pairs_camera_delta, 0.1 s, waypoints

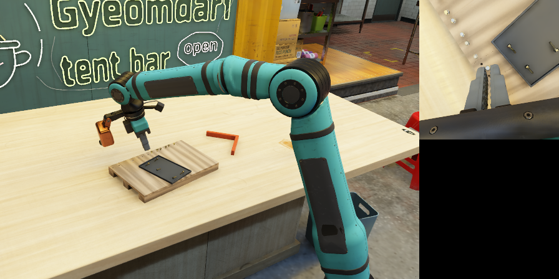R -217 21 1312, 18 80 58, 40 47 -78, 6. Base. Camera 725, 7 -88 -47

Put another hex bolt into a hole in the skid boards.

position x=-9 y=+4 z=+6 rotation rx=+4.7 ry=-10.4 rz=-13.9 grip=-6 | base forward=+0 left=-1 turn_left=+0.0
